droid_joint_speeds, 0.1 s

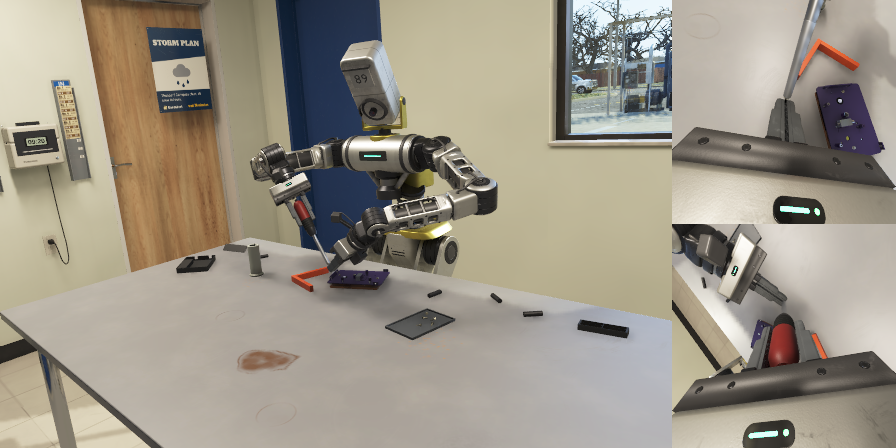R joints 86 18 -75 82 100 -78 8, 476 51 235, -4 50 -87, 82 -48 -32, 30. L joints 61 55 -73 95 114 -55 -61, 468 137 106, 7 -74 -67, -100 -10 0, 2. Torso joints 372. Base. Camera 1415 1137 549, -68 -70 -23, -70 71 -9

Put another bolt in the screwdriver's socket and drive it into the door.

[-0.04, -0.01, 0.08, 0.00, -0.08, -0.04, -1.04, 0.81, 0.01, 0.00, 0.00, -0.01, 0.01, -0.02, 0.00, 1.00, -0.007, 0.000, 0.000, 0.00]
